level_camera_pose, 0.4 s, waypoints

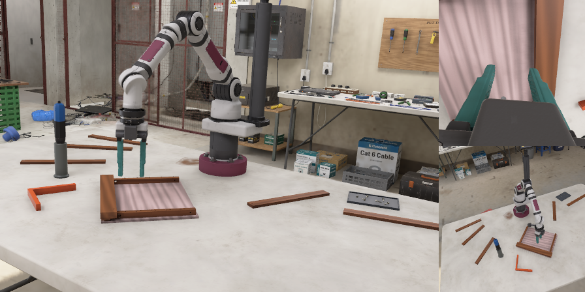R -222 375 1196, -1 100 -1, -100 -1 -9, 45. Camera 468, 1 24 97, 100 -5 0
R445594549499600499400499491045

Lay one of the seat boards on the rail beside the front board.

R485591549500600499404500528045
